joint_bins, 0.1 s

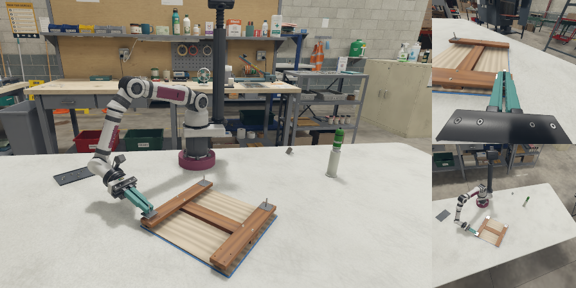R joints 52 68 88 46 93 -3, 423 -174 819, 65 70 -31, 73 -68 0, 5. Camera 1093 -66 1278, -92 13 -36, 13 99 2

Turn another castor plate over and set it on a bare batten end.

126 128 128 130 127 128 0
